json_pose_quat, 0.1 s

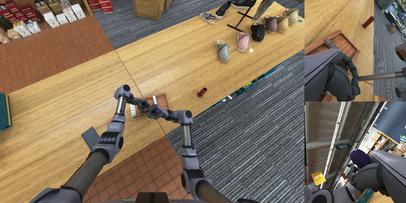R 353 36 1064, -52 83 18, 79 39 48, 0, tips 35 64 102, 21 39 66, 5 38 66, -11 34 62, -26 31 59. L 436 37 876, -80 -50 -34, -60 63 49, 0, tips 16 -41 108, 21 -52 109, 5 -44 65, -12 -42 58, -27 -39 53. Base. Head 0 69. Camera 216 0 1645, 36 0 -93, 0 -100 0
{"right": {"position": [0.353, 0.036, 1.064], "rotation": [0.558, -0.160, -0.619, -0.529], "gripper": 0.000, "thumb": [0.035, 0.064, 0.102], "index": [0.021, 0.039, 0.066], "middle": [0.005, 0.038, 0.066], "ring": [-0.011, 0.034, 0.062], "little": [-0.026, 0.031, 0.059]}, "left": {"position": [0.436, 0.037, 0.876], "rotation": [0.576, 0.430, -0.695, 0.003], "gripper": 0.000, "thumb": [0.016, -0.041, 0.108], "index": [0.021, -0.052, 0.109], "middle": [0.005, -0.044, 0.065], "ring": [-0.012, -0.042, 0.058], "little": [-0.027, -0.039, 0.053]}, "base": [0.000, 0.000, 0.000], "head": [0.000, 1.200]}

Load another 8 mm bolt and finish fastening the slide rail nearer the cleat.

{"right": {"position": [0.352, 0.036, 1.065], "rotation": [0.557, -0.159, -0.621, -0.528], "thumb": [0.035, 0.065, 0.102], "index": [0.019, 0.046, 0.059], "middle": [0.008, 0.047, 0.058], "ring": [-0.009, 0.042, 0.054], "little": [-0.025, 0.040, 0.047]}, "left": {"position": [0.436, 0.038, 0.873], "rotation": [0.576, 0.429, -0.696, 0.000], "thumb": [0.017, -0.043, 0.108], "index": [0.021, -0.048, 0.107], "middle": [0.005, -0.044, 0.066]}}
